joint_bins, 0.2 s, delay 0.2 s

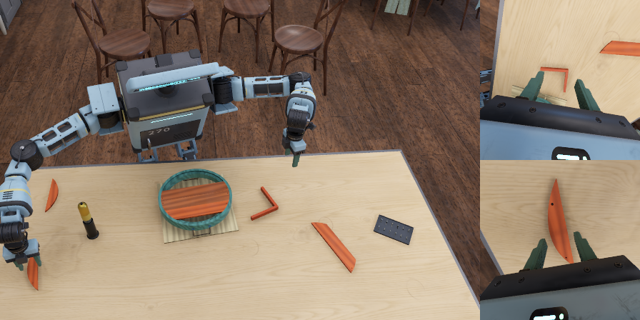R joints 100 74 -84 65 -89 77 -8, 474 -642 37, 0 0 -100, 3 100 0, 53. L joints 140 72 -97 106 100 -101 -56, 455 415 246, 0 0 -100, 100 0 0, 61. Torso joints 378. Base. Camera 1538 -233 1495, -65 26 -71, 34 94 3

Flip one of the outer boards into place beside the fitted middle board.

127 129 128 129 128 127 128 122 128 128 128 128 128 128 128 141 128 128 128 128
